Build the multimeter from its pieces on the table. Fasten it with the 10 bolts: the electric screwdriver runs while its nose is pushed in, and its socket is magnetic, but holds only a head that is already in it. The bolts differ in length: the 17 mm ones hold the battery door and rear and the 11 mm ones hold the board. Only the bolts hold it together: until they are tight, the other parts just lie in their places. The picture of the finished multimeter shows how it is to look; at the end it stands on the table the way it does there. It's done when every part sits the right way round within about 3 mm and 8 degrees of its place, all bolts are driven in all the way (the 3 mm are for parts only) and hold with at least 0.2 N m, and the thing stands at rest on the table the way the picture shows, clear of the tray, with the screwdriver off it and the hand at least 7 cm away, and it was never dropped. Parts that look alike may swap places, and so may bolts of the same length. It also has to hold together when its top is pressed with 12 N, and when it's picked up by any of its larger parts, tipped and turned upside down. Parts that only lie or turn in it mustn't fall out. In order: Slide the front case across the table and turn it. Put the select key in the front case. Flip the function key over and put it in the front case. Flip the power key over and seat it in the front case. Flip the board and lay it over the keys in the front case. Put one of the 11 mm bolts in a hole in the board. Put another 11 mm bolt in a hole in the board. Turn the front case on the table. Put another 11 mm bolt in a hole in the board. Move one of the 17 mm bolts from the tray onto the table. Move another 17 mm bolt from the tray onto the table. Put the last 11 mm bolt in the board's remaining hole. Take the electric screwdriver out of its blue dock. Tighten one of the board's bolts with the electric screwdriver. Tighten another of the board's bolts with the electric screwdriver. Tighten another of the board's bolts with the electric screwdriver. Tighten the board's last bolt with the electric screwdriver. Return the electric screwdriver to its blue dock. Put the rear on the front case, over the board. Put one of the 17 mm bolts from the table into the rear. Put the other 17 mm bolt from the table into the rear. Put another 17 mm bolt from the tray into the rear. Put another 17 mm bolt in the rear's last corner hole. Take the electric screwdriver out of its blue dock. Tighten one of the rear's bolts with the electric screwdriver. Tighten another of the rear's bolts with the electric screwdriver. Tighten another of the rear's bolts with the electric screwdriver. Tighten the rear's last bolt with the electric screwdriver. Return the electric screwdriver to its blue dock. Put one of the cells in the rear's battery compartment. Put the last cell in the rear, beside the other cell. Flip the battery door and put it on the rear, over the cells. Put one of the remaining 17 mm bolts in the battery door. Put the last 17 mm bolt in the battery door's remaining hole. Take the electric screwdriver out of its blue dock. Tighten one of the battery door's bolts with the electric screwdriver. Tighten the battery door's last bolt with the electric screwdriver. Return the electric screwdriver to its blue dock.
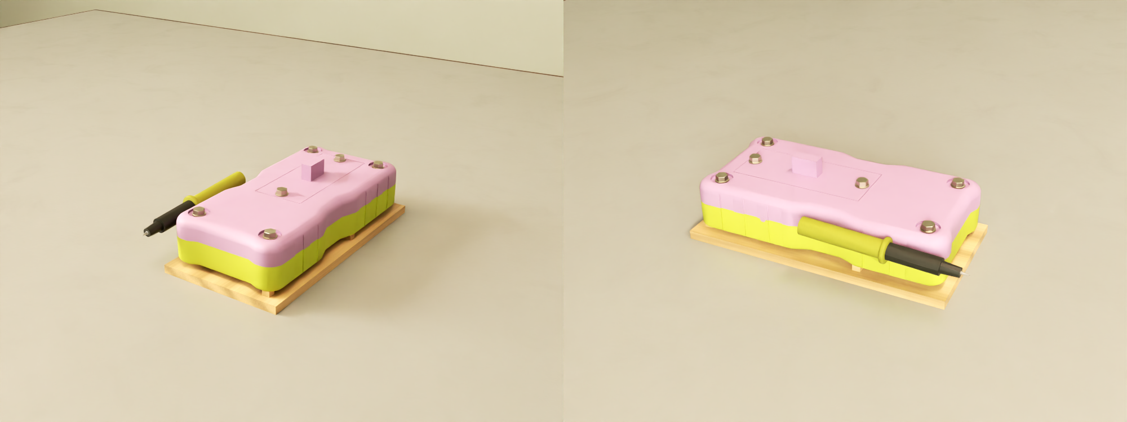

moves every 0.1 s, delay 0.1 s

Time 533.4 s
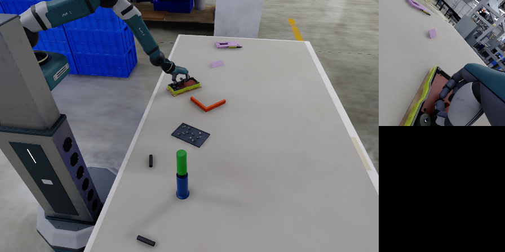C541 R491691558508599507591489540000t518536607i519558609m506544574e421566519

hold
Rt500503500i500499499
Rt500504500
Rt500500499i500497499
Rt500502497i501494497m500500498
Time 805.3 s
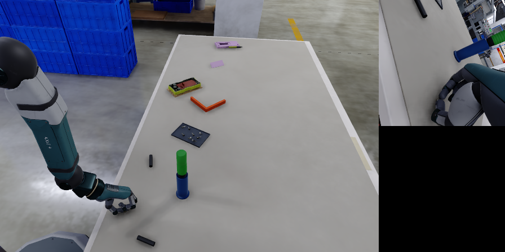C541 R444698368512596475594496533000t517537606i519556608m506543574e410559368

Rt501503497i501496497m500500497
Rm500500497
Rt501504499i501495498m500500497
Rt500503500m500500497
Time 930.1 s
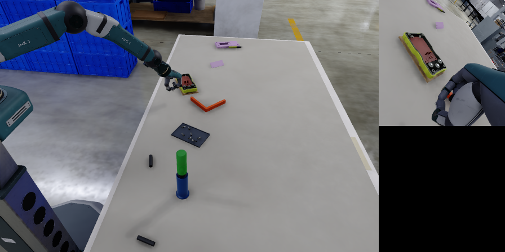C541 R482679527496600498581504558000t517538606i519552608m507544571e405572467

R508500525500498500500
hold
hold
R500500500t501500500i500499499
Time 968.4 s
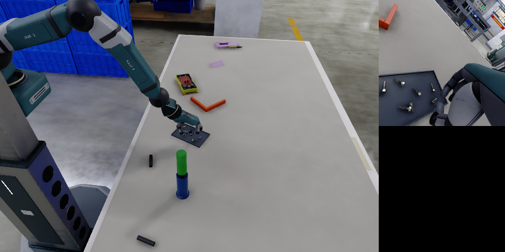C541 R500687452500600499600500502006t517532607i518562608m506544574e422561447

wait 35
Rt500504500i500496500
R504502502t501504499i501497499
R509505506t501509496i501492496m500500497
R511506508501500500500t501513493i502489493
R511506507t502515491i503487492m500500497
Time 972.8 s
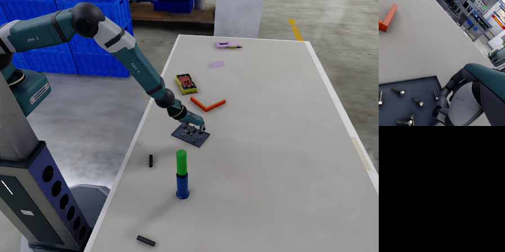C541 R505690454500600500600500503000t518543604i519553605m506543569e424566448

Rm500500497
R500503500t502514491i503486492m500500497
R501514500t502515491i503486492m500501498
R500521498t502515490m500501498
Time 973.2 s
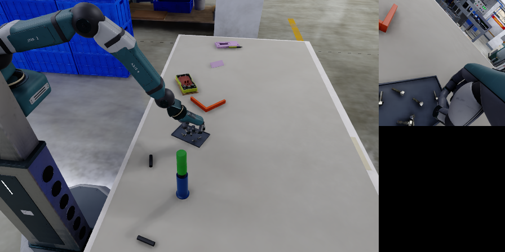C541 R505690454500600500600500503000t518542605i519552606m506543565e424566448

R499516495500501500500t502516490i503486491m500501499
R498505492t502516489i503485490m500501499
R498500491500502500500
R498500492
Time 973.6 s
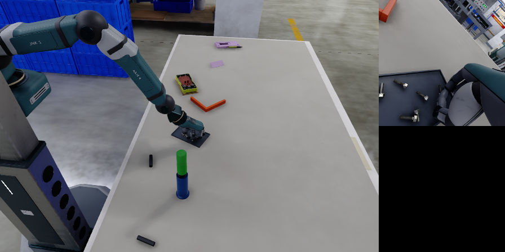C541 R505696453500600500600500502000t518542606i519552607m506545563e425571447

R498500492500501500500t502517489i503485490
R498498492500501500500t503516489i503486490
R498493493500501500500t502510493i502491494m500499503
R499486493500501500500t500497498i499503499m500499504
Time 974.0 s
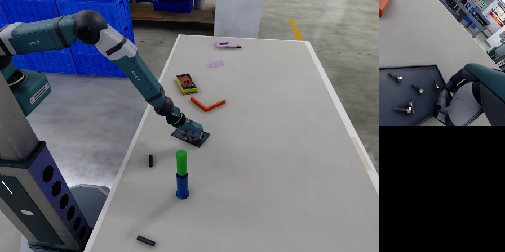C541 R504696449500600500600500500000t518543606i519552607m506545563e425570446

R500477491t500490502i499509501m500499510
R500475490499500500500t500490503i499509502
R500484494t500493501
Rm500500502
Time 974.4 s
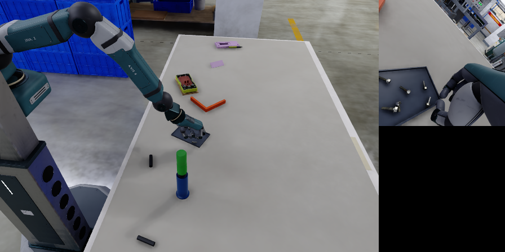C541 R503688446501600499600499499001t518535607i518559607m506543572e423563444

R500500500
Rm500500501
hold
hold
hold
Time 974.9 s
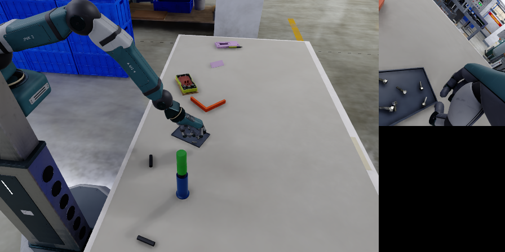C541 R504686445500600499600500499005t518532606i518561608m506543574e423562444

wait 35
R500501499502503500500t500498500i500502499
R500502497505507500500
R500502496506510499500t499497500i499504500
R501502496507510499500
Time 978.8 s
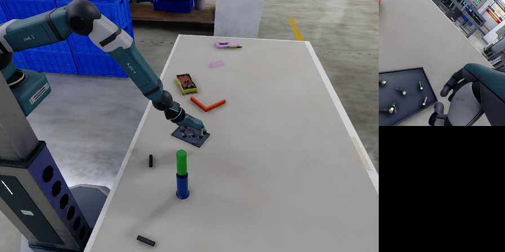C541 R504687445500600502600500494007t518531606i518563607m506543574e423563443

R500502496505508499500t500498500
hold
R500500499501501500500
hold
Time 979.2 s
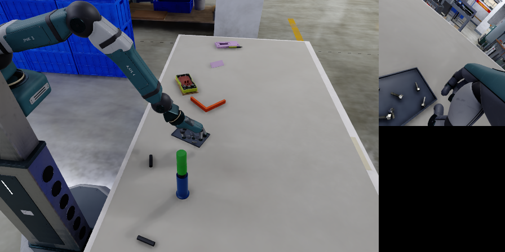C541 R504688444502600509599499484011t517529606i517566608m506543574e423563442

hold
hold
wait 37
R500501501502502499500
R500503502504506498500
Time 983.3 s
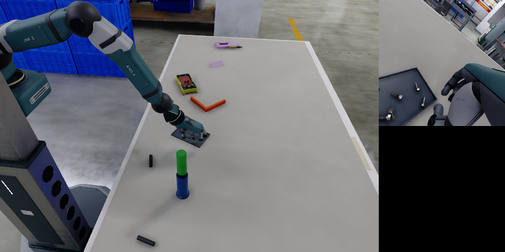C541 R504688444502600510599499483011t518529606i517566608m506543574e423563442

R500505503507509496500
R500506503509511495500
R500506503510512495500
R500506503511512495500
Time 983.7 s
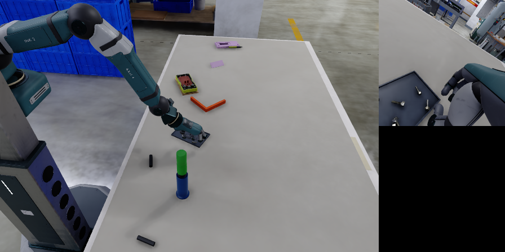C541 R504689446510598519595496470011t518529606i517566608m506543574e423565442

R500507504511512495500
R500507504511511494500
R500507504511511494500
R500507503511511495500
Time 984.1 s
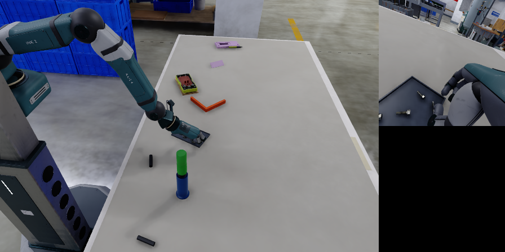C541 R505692448522592532589495454011t518529606i517566608m506543574e424568443

R500509502509508496500
R500512502505505497500
R500510501
R500504500501501500500
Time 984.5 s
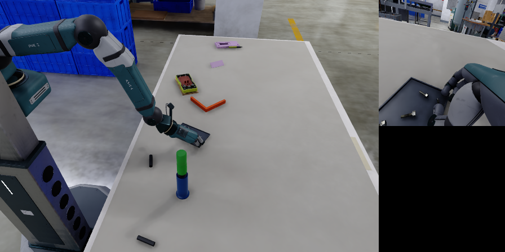C541 R505696449530587539583496445011t518529606i517566608m506543574e425573443

R500501500
R500500500500500500500
hold
hold
R500502500
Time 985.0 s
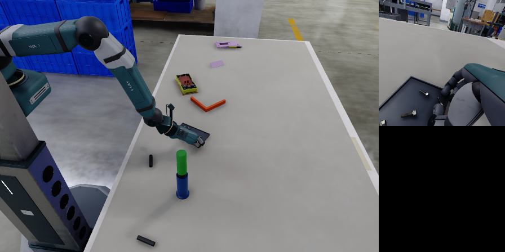C541 R505696449530587539583497444011t518529606i517566608m506543574e426574443

R500504500
R500504500
hold
Rt499499501
hold
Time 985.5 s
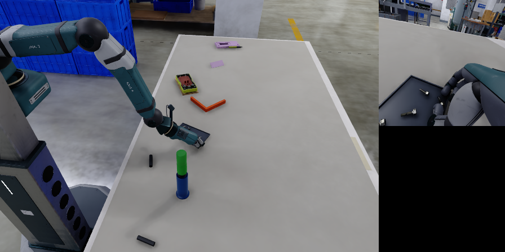C541 R505697449530587539583497444011t518529606i517565608m506543574e426575443

hold
Ri500501500
Rt500504500i501495500
hold
Rt499504500i500495500
Rt499503500i500495500
Ri500495500
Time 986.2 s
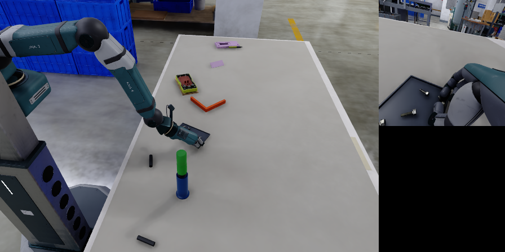C541 R505697449530587539583497444006t518532606i518561608m506543574e426575443

Rt500498500i501495500
Ri501495500
Rt499497500i500495500
Rt499499500i500499499
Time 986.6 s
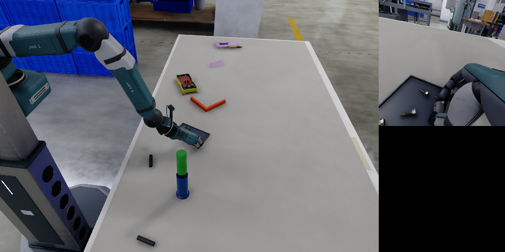C541 R505697449530587539583497444002t519532606i519555608m506543574e426575443

R499498500t499503500i500498499m500500499
Rt500505499i501497498m500500497
R500501500t500506498i501496497
Ri501496498m500500497
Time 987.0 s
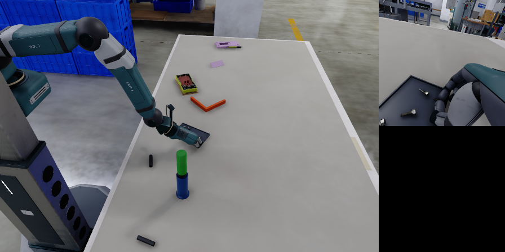C541 R505697449530587539583497444000t518534606i519552607m507544573e426574443

Rt500504499i501496499m500500497
Ri500496499m500500497
Rt500504499m500500497
Rt500505498i501496498m500500497
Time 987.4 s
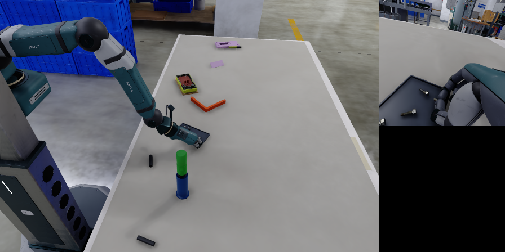C541 R505697449530587539583497444000t518536605i519551607m507544569e426575443

Ri501496498m500500497
Rm500500497
Rm500500497
Rm500501498
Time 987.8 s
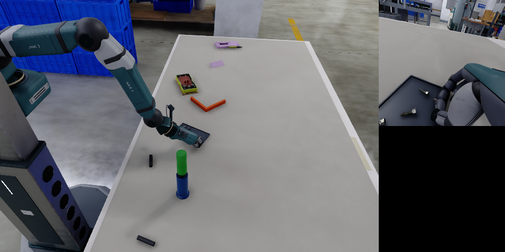C541 R505697449530587539583497444000t518537605i520551607m507544565e426575443

hold
Rm500501499
hold
R500501500499499501500t500504499i500496498
R500501500496496503500t500503499i500497499
R500500501493492505500
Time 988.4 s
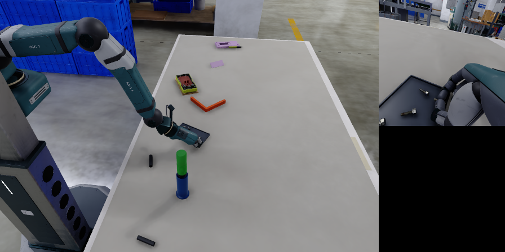C541 R505697449529587539583497445000t518537605i520551607m507545563e426575443

R501500501490490506500t500502499m500500501
R501500500489488507500
R500500500489487508500i500498499
R500500501489487507500m500500501
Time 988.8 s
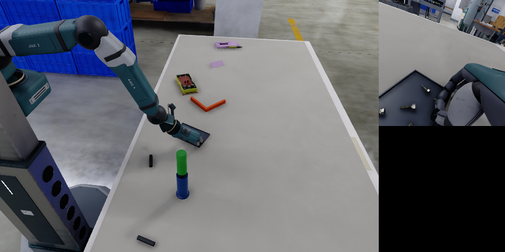C541 R505697449517594530590498457000t519537605i519550607m507545563e425573443

R500500501489486505500m500500502
R500500501489486503500t499502500
R500501500489486503500
R500501500489485502500
